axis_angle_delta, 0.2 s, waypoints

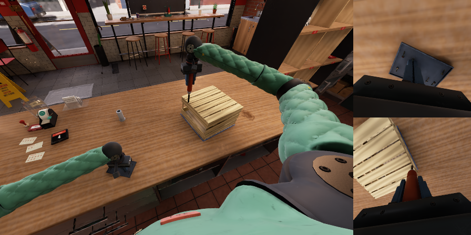R 755 -361 1104, 0 0 -100, 9 100 0, 31. L 520 143 775, 0 0 -100, 34 94 0, 2. Base. Head -21 46. Camera 137 -31 1522, 64 -25 -72, -36 -93 0

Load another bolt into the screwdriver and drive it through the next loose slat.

right position: 0.0 0.1 -0.3; rotation: 0.97 0.23 -0.10 0.3; gripper: 2.1
left position: 0.0 0.0 -0.1; rotation: -0.93 -0.36 0.04 0.1; gripper: 0.0
base: 0.0 0.0 0.0
